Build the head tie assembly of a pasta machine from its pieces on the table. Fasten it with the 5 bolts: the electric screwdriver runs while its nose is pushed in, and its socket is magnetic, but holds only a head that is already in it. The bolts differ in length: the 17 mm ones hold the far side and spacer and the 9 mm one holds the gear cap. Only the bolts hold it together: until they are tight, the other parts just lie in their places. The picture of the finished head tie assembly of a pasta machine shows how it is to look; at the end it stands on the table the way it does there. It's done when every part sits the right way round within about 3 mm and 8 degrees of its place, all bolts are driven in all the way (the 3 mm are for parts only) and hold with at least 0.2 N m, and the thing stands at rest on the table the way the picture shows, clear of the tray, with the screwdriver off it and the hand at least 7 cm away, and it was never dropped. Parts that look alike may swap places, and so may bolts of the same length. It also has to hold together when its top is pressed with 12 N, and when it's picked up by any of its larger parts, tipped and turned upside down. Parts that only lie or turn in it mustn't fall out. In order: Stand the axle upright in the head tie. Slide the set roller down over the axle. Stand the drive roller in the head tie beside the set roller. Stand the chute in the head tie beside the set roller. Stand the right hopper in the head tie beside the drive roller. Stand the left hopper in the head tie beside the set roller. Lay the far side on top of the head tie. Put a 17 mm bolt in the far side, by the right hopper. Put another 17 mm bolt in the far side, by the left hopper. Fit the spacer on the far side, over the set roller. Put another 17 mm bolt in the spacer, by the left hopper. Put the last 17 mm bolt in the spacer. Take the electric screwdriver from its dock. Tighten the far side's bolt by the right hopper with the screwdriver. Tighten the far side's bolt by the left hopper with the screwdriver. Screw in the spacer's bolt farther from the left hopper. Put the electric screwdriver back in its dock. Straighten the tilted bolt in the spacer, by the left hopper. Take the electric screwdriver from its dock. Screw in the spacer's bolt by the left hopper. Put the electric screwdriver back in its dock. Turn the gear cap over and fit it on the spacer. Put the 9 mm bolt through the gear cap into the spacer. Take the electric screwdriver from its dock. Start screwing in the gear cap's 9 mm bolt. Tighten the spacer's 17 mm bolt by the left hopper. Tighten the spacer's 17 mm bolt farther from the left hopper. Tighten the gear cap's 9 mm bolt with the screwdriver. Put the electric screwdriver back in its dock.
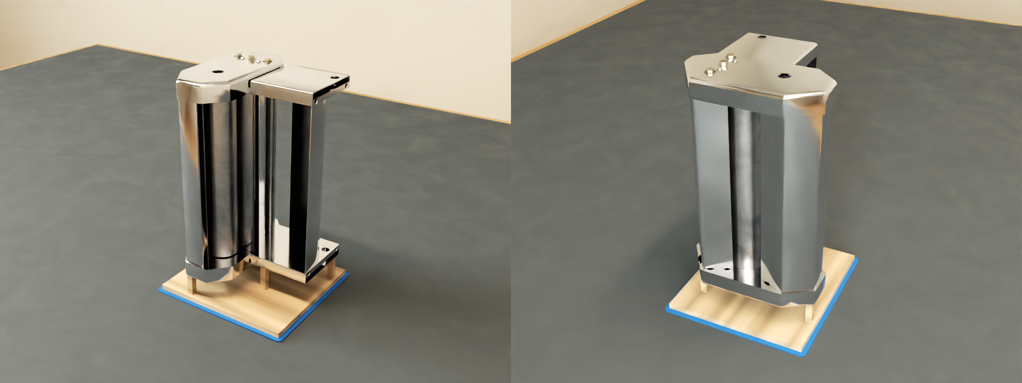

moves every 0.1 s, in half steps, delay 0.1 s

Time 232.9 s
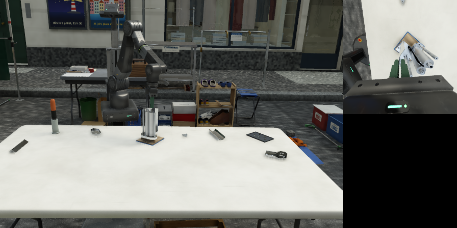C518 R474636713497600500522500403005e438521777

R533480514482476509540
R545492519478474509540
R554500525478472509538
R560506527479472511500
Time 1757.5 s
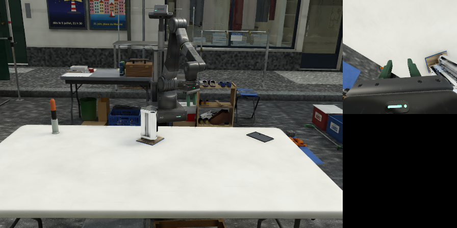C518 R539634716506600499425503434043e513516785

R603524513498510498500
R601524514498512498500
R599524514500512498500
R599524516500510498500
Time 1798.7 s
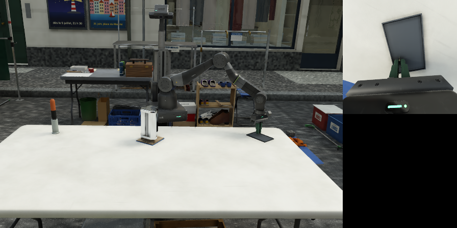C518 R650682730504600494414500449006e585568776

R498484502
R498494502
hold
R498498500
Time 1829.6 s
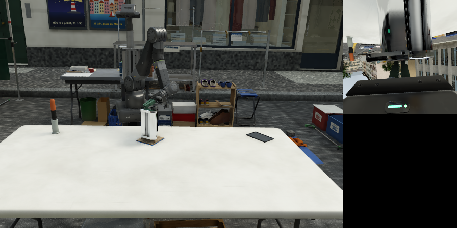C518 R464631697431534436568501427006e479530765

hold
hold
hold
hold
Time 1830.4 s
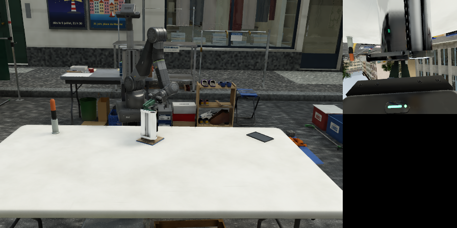C518 R464631697431534436568501427006e479530765

hold
hold
hold
hold
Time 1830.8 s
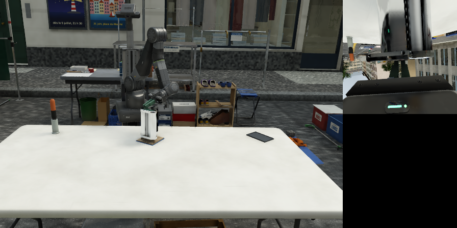C518 R464631697431534436568501427006e479530765

hold
hold
hold
hold
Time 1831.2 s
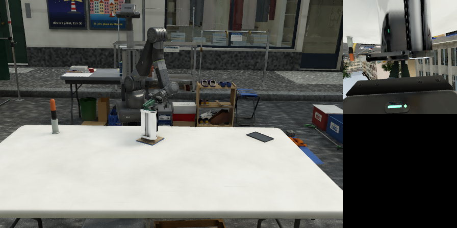C518 R464631697431534436568501427006e479530765

hold
hold
hold
hold
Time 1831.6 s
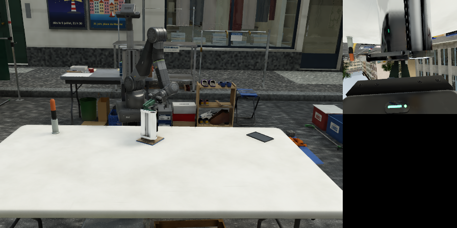C518 R464631697431534436568501427006e479530765

hold
hold
hold
hold
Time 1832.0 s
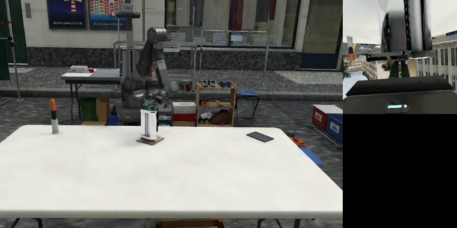C518 R464631697431534436568501427006e479530765

hold
hold
hold
hold
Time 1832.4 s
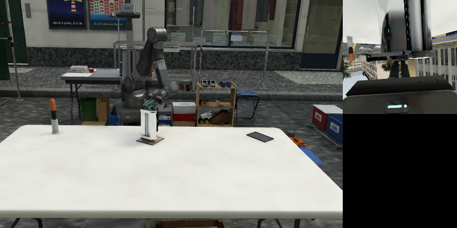C518 R464631697431534436568501427006e479530765

hold
hold
hold
hold
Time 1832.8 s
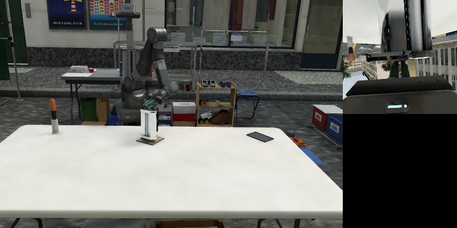C518 R464631697431534436568501427006e479530765

hold
hold
hold
hold
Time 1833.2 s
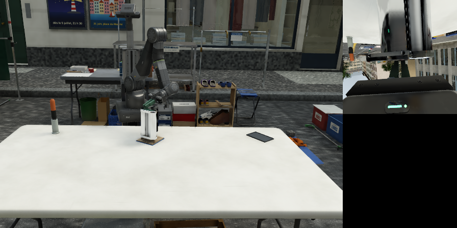C518 R464631697431534436568501427006e479530765

hold
hold
hold
hold
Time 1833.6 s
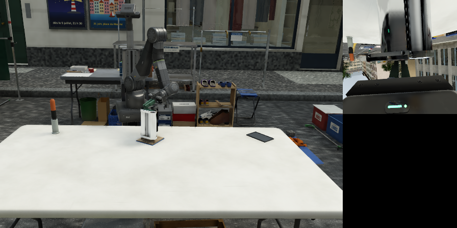C518 R464631697431534436568501427006e479530765

hold
R498500500
hold
hold
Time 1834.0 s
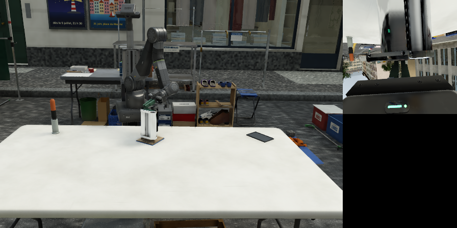C518 R464631697431534436568501427006e479530765

R496500502
hold
R496502502
R498500504
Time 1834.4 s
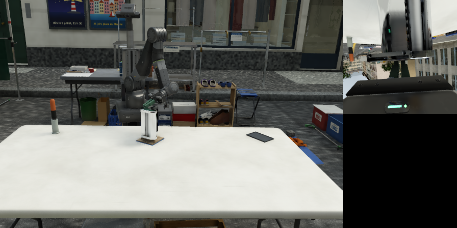C518 R464631697431534436568500427006e479530765

hold
R500502502
R500500500
hold
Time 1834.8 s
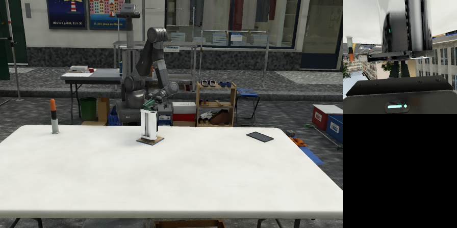C518 R464631697431534436568500427006e479530765

R500502498
R498500498
R496500498
R494500500
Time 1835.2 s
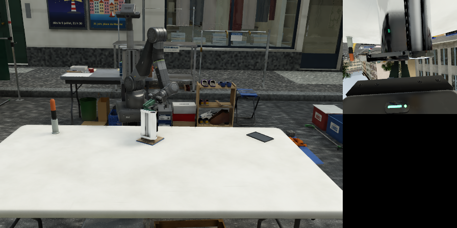C518 R464631697431534436568501427006e479530765

R494500504
R496502504
R500500504
hold
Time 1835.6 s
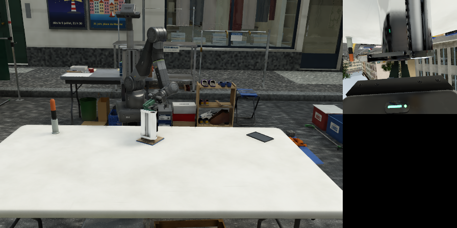C518 R464631697431534436569500427006e479530765

R502502502
R502500500
R500500498
R498500496
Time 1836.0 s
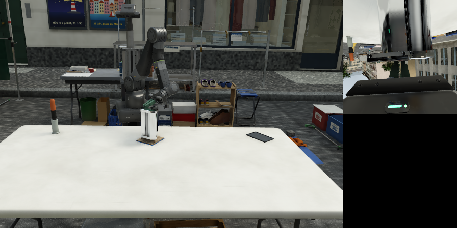C518 R464631697431534436568501427006e479531765

R496500498
R496500500
R496500504
R498500504
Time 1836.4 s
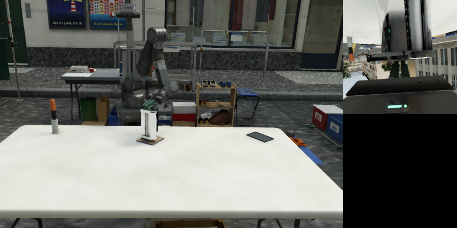C518 R464631697431534436568501427006e479530765

hold
R498502502
hold
hold
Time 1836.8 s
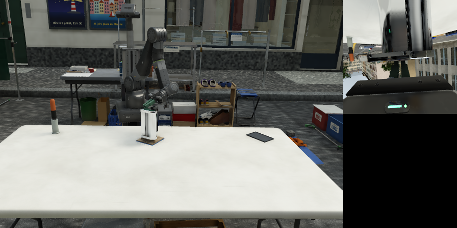C518 R464631697431534436568500427006e479530765

hold
hold
hold
hold
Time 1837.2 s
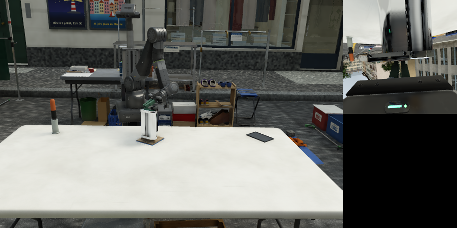C518 R464631697431534436568500427006e479530765

hold
hold
hold
hold
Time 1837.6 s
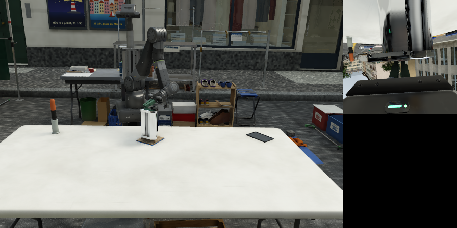C518 R464631697431534436568500427006e479530765

hold
hold
hold
hold
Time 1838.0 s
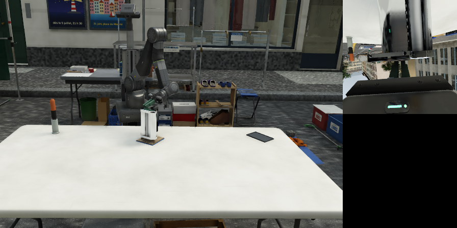C518 R464631697431534436568500427006e479530765

hold
hold
hold
hold
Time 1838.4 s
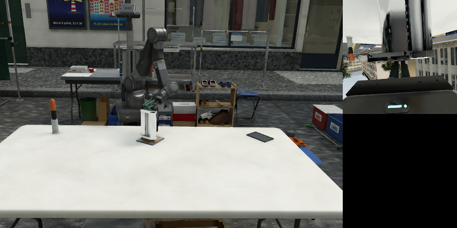C518 R464631697431534436568500427006e479530765

hold
hold
hold
hold
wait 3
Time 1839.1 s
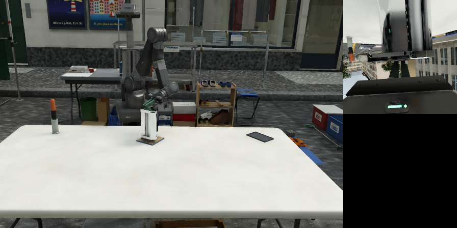C518 R464631697431534436568500427006e479530765

hold
hold
hold
hold
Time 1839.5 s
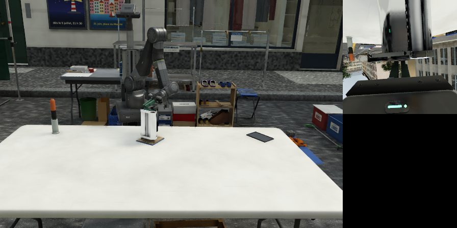C518 R464631697431534436568500427006e479530765

hold
hold
hold
hold
